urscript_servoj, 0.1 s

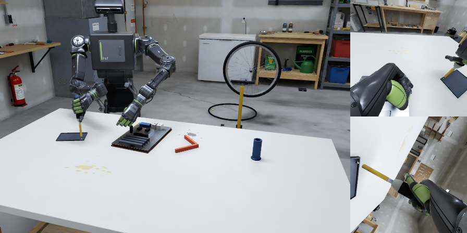R joints 40 -1 -42 72 -48 -77 -10, 643 -155 930, 32 -91 -25, 94 34 -5, 0, tips 65 96 78, 21 30 70, 5 29 60, -11 28 55, -27 37 70. L joints 74 30 -95 58 119 -31 13, 638 96 857, -17 -62 -77, -98 15 10, 0, tips 21 -44 80, 17 -47 124, 6 -44 74, -10 -40 66, -22 -38 60. Torso joints 425. Base. Camera 2140 337 1476, -93 3 -36, 4 100 0
servoj([0.7043, -0.0159, -0.7337, 1.2492, -0.8313, -1.3484, -0.1721]) # right
rq_move(255) # right
set_thumb([0.065, 0.096, 0.078]) # right
set_index([0.021, 0.030, 0.070]) # right
set_middle([0.005, 0.029, 0.060]) # right
set_ring([-0.011, 0.028, 0.055]) # right
set_little([-0.027, 0.037, 0.070]) # right
servoj([1.2964, 0.5219, -1.6635, 1.0064, 2.0730, -0.5367, 0.2261]) # left
rq_move(255) # left
set_thumb([0.021, -0.044, 0.080]) # left
set_index([0.017, -0.047, 0.124]) # left
set_middle([0.006, -0.044, 0.074]) # left
set_ring([-0.010, -0.040, 0.066]) # left
set_little([-0.022, -0.038, 0.060]) # left
set_torso([0.425])
set_base([0.000, 0.000, 0.0000])

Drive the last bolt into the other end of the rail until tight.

servoj([0.6912, -0.0032, -0.7189, 1.2811, -0.8167, -1.3387, -0.1640]) # right
rq_move(254) # right
set_thumb([0.064, 0.096, 0.080]) # right
set_index([0.021, 0.030, 0.067]) # right
set_middle([0.005, 0.031, 0.059]) # right
set_ring([-0.011, 0.029, 0.053]) # right
set_little([-0.027, 0.038, 0.067]) # right
servoj([1.2970, 0.5222, -1.6643, 1.0074, 2.0725, -0.5365, 0.2274]) # left
set_thumb([0.022, -0.044, 0.080]) # left
set_middle([0.006, -0.043, 0.075]) # left
set_ring([-0.010, -0.040, 0.065]) # left
set_base([0.000, 0.000, -0.0003])
